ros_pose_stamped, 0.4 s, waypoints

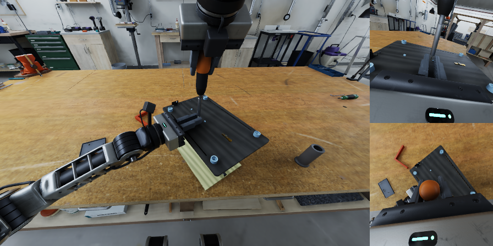R 439 -56 344, 49 3 -87, 7 -100 0, 34. L 424 -48 194, 49 -87 0, -87 -49 0, 13. Base. Head -2 42. Camera 124 -3 449, 74 -3 -67, -3 -100 0
right_pose: {position: {x: 0.4386, y: -0.0559, z: 0.3439}, orientation: {x: -0.966, y: -0.034, z: -0.256, w: 0.009}}
right_gripper: {position: 0.0341}
left_pose: {position: {x: 0.4239, y: -0.0484, z: 0.1941}, orientation: {x: 0.609, y: -0.359, z: 0.610, w: 0.358}}
left_gripper: {position: 0.0132}
base: {forward: 0.0000, left: 0.0000, turn_left: 0.000}
head: {pan: -0.034, tilt: 0.734}

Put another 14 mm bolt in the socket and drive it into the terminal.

right_pose: {position: {x: 0.4386, y: -0.0559, z: 0.3459}, orientation: {x: -0.967, y: -0.032, z: -0.254, w: 0.010}}
right_gripper: {position: 0.0246}
left_pose: {position: {x: 0.4220, y: -0.0464, z: 0.1941}, orientation: {x: 0.610, y: -0.359, z: 0.609, w: 0.358}}
left_gripper: {position: 0.0117}
base: {forward: -0.0005, left: 0.0000, turn_left: 0.000}
head: {pan: -0.035, tilt: 0.734}
